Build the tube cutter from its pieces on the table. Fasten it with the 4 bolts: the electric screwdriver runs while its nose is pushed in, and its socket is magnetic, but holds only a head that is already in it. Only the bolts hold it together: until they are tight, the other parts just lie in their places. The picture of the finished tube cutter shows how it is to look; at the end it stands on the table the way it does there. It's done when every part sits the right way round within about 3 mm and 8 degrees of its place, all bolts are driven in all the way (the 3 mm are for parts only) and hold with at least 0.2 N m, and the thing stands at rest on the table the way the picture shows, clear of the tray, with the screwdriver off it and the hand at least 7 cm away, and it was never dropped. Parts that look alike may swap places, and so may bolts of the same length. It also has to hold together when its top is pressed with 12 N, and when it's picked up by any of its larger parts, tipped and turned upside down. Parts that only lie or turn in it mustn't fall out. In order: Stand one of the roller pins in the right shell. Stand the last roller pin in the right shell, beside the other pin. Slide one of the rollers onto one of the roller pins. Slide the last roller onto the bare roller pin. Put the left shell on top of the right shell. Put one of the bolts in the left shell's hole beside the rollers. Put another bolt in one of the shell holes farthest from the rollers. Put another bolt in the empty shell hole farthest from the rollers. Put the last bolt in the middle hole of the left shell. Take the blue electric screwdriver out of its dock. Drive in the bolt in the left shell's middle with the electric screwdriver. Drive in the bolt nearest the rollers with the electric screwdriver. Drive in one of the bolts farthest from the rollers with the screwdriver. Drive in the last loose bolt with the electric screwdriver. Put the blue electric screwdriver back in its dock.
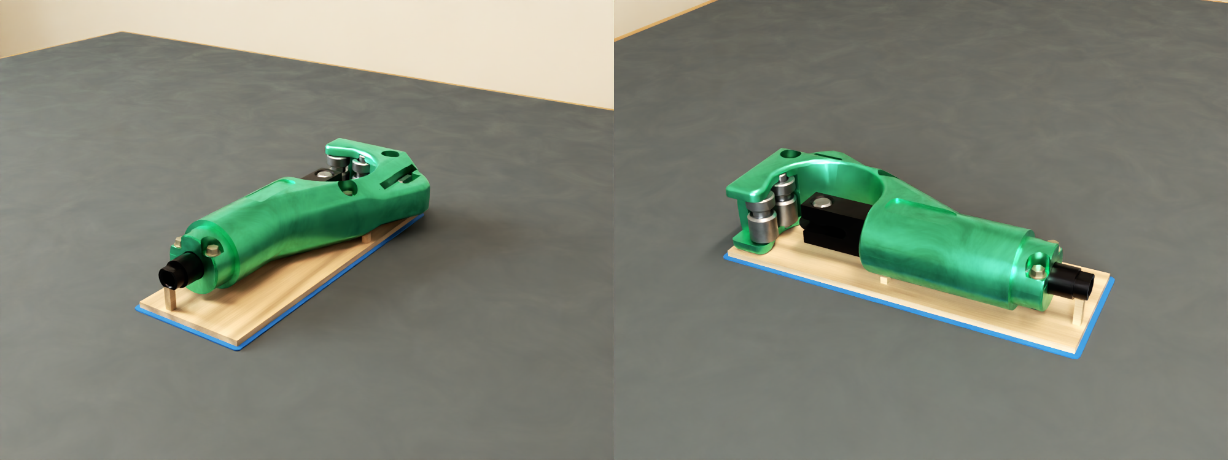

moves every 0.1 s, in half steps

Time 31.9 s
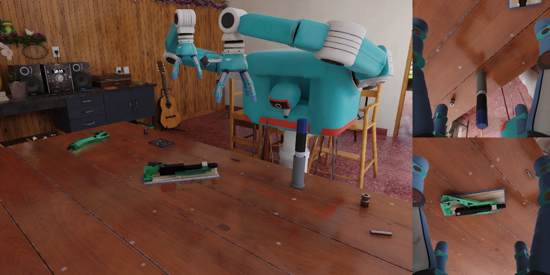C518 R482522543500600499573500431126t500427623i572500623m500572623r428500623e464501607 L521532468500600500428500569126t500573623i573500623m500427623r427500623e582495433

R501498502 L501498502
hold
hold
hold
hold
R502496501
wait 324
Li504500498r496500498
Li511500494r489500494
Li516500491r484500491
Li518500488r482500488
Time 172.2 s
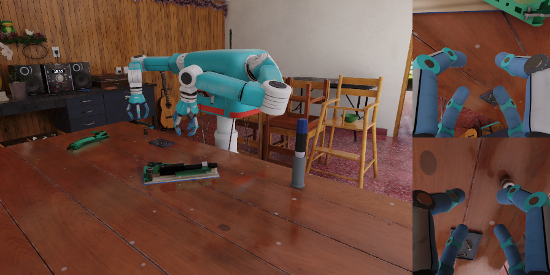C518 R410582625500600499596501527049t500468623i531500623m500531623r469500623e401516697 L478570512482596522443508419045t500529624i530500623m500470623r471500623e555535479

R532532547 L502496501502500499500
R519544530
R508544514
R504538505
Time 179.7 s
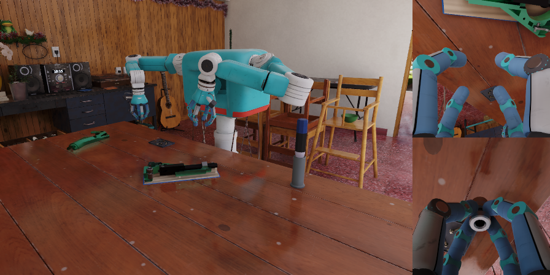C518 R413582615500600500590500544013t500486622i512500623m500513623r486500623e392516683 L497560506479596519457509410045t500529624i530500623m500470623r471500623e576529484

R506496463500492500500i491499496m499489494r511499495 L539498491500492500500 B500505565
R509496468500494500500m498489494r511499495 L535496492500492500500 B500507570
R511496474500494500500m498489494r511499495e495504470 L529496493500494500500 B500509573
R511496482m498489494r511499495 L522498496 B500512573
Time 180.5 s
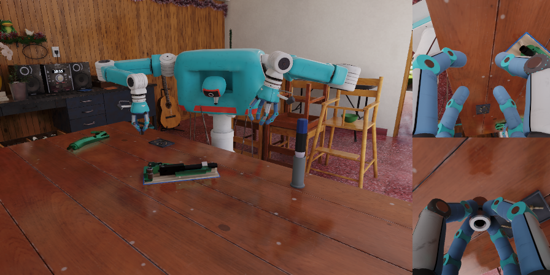C518 R427582564500600500558500581013t500486622i512500623m500513623r486500623e375520613 L552560507472596507505509401045t500529624i530500623m500470623r471500623e633525526

R500496515500506500500i491499496m498489494r511499495 L491498492500504500500 B503523548
R495496520500508500500i491499496m498489494r511499495 L483496492500506500500 B504525544
R494496521500506500500m498489494r511499495 L480498489500508500500 B504526529
R486498529500508500500i491499495m498489493r511499495 L471498486500510500500 B503528513
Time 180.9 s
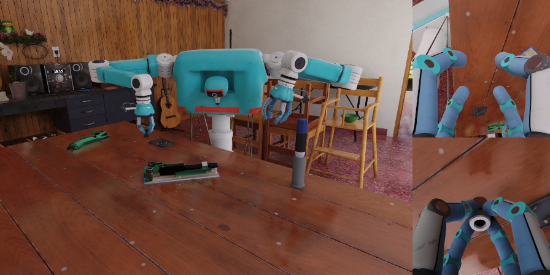C518 R432582555500600500551500586013t500486622i512500623m500513623r486500623e374519597 L562561509471596505513509401045t500529624i530500623m500470623r471500623e640527538

R482496539500512500500i491499495m498489493r511499495 L464494490498510501500 B503528507
R486496531500510500500i491499496m498489494r511499495 L471496492498508501500
R492496517500506500500i492499496m498489494r511499495 L483498491500506500500
R495496512i492499496m498489494r511499495 L488498495500504500500
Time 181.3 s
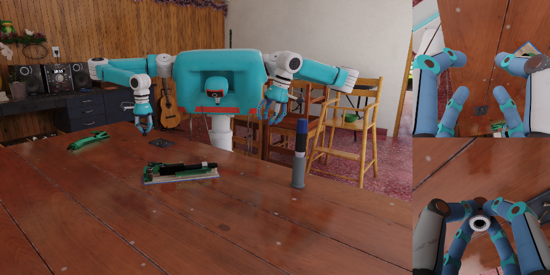C518 R430582560500600500556500583013t500486622i512500623m500513623r486500623e372517602 L557560507472596506508509401045t500529624i530500623m500470623r471500623e634529534

Ri491499496m498489494r511499495 L494496500
R499496504i491499496m498489494r511499495
Ri492499496m498489494r511499495
R501496502500502500500i491499496m498489494r511499495
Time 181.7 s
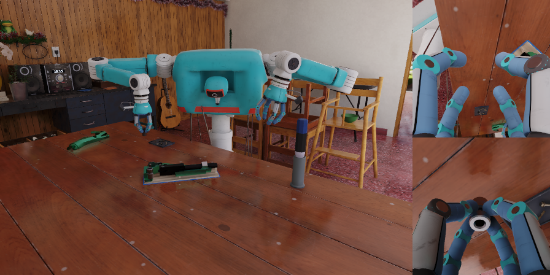C518 R429582561500600500556500583013t500486622i512500623m500513622r486500623e372516603 L556560507472596506507509401045t500529624i530500623m500470623r471500623e633529533

R501496502i491499496m498489494r511499495 L499498502
Ri491499496m498489494r511499495
Ri491499496m498489494r511499495 B500500500
Ri491499496m498489494r511499495 L502496501
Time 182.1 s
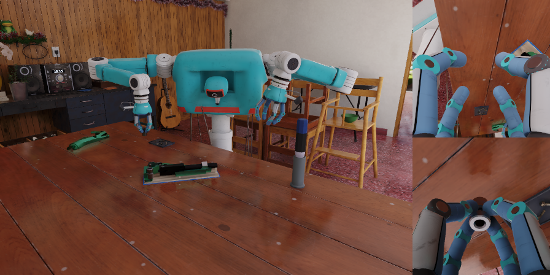C518 R429582561500600500557500582013t500486622i512500623m500513622r486500623e372516603 L556561507472596507507509401045t500529624i530500623m500470623r471500623e633529534

R502490501i491499495m498489494r511499495
R501476496i491499495m498489494r511499495 L498498501
R505470480i492499496m498489494r511499495
R512474457i492499496m498489494r511499495
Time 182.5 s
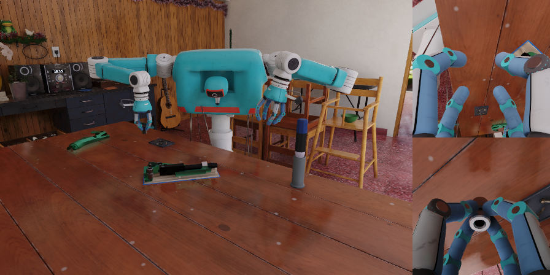C518 R430579559500600500557500582013t500486622i512500622m500513622r486500623e372515601 L556561507472596506507509401045t500529624i530500623m500470623r471500623e633529534

R520482434i492499496m498489494r511499495
R523492414i492499496m498489494r511499495 L500496500
R524498405i492499496m498489494r511499495
R526500405i492499496m498489494r511499495
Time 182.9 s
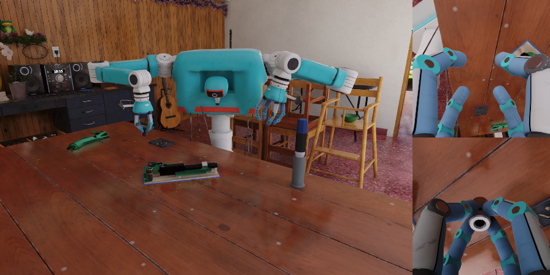C518 R434577541500600501557499582013t500486622i512500623m500513622r486500623e378520586 L555561506472596506507509401045t500529624i530500623m500470623r471500623e633529533

R529500406i492499496m498489494r511499495 L503496503
R530498404498500499500i492499496m498489494r511499495
R528496404i492499496m498489494r511499495
R525496407i492499496m498489494r511499495
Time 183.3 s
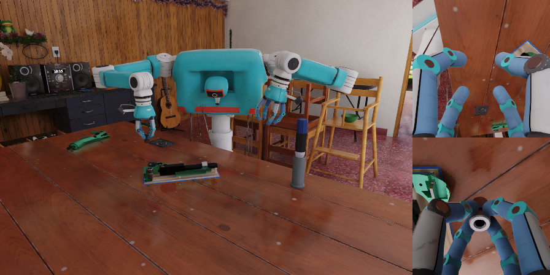C518 R441578519501600500557499582013t500486622i512500623m500513622r486500623e390524571 L556561507472596506507509401045t500529624i530500623m500470623r471500623e633529533

R525496407i492499496m498489494r511499495
R526496405i492499496m498489494r511499495
R524500412i492499496m498489494r511499495
R520502427i492499496m498489494r511499495
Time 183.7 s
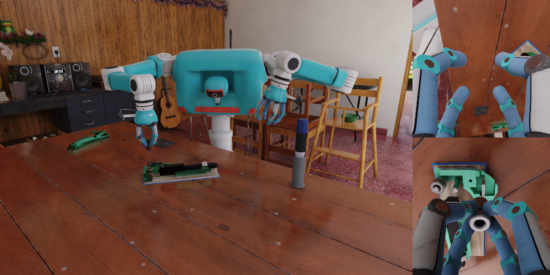C518 R446578498501600500557499582013t500486622i512500623m500513622r486500623e404524558 L556561506472596506507509401045t500529624i530500623m500470623r471500623e633529533

R514508450i492499496m498489494r511499495
R505518476i492499496m498489494r511499495
R501522496i492499496m498489494r511499495
Ri492499496m498489494r511499495
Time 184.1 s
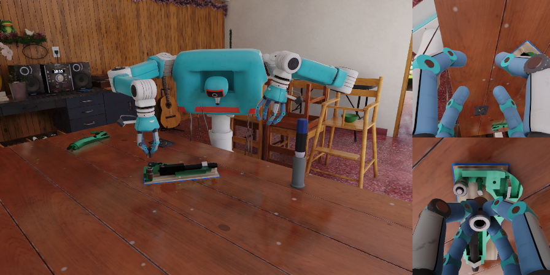C518 R448582491501600500557500582013t500486622i512500623m500513622r486500623e411526554 L556560507472596506507509401045t500529624i530500623m500470623r471500623e633529533

Ri492499496m498489494r511499495
Ri492499496m498489494r511499495
R498496501i492499496m498489494r511499495
Ri492499496m498489494r511499495
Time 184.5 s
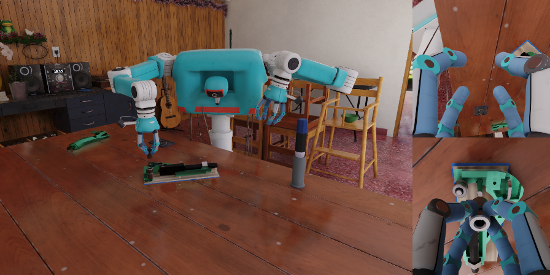C518 R448582491501600500557500582013t500486622i512500623m500513622r486500623e411526554 L556560507472596506507509401045t500529624i530500623m500470623r471500623e633529533

Ri492499496m498489494r511499495
Ri492499496m498489494r511499495
Ri492499496m498489494r511499495
Ri492499496m498489494r511499495
Ri492499496m498489494r511499495
Ri492499496m498489494r511499495
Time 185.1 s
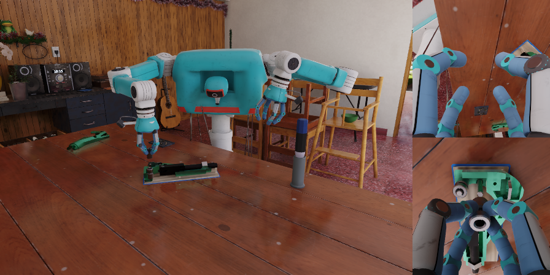C518 R448582491501600500557500582013t500486622i512500623m500513622r486500623e411526554 L556560507472596506507509401045t500529624i530500623m500470623r471500623e633529533

Ri492499496m498489494r511499495
Ri492499496m498489494r511499495
Ri492499496m498489494r511499495
Ri492499496m498489494r511499495
Ri492499496m498489494r511499495
Ri492499496m498489494r511499495
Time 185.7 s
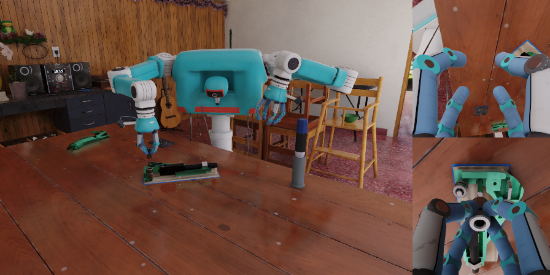C518 R448582491501600500557500582013t500486622i512500623m500513622r486500623e411526554 L556560507472596506507509401045t500529624i530500623m500470623r471500623e633529533

Ri492499496m498489494r511499495
Ri492499496m498489494r511499495
Ri492499496m498489494r511499495
R501500502501500498500i492499496m498489494r511499495
